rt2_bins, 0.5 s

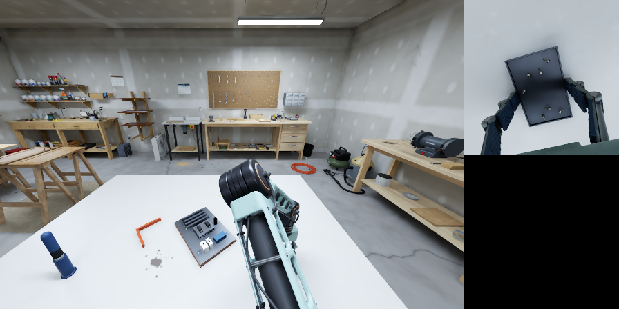R 495 -82 25, -1 0 -100, -13 99 0, 95. Base. Camera 14 135 721, 93 0 -37, 0 -100 0

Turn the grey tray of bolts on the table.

0 138 117 128 128 128 174 96 128 128 128
